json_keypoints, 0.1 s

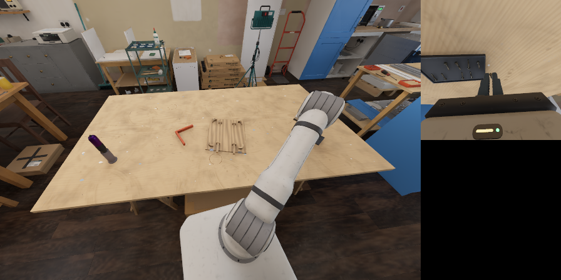R 531 -624 43, 34 -35 -87, 81 58 9, 6. Base. Head -14 48. Camera 0 130 675, 65 -17 -74, -25 -97 0
{"arm": {"points": [489.8, -582.3, 147.4, 520.2, -631.8, 41.6, 541.4, -616.6, 43.8]}, "base": [0.0, 0.0, 0.000], "head": [-0.252, 0.836]}

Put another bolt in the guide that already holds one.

{"arm": {"points": [510.8, -547.9, 157.2, 542.1, -579.1, 45.1, 559.0, -569.0, 48.8]}, "base": [-0.1, 0.0, 0.000]}
